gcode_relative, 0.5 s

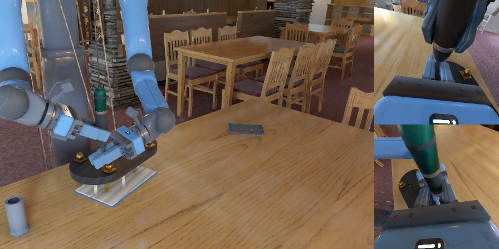R 527 -106 216, 12 87 -48, 99 -15 -2, 30. L 526 -126 140, 7 -95 -29, -100 -8 3, 14. Base. Camera 1292 -403 573, -74 55 -38, 58 81 3

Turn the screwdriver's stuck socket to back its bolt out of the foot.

T1 G91 G1 X0.1 Y-3.6 Z0.1 A1.7 B0.1 C0.1 S0.0
T2 G91 G1 X1.0 Y-0.4 Z-0.6 A0.9 B0.2 C2.6 S0.0
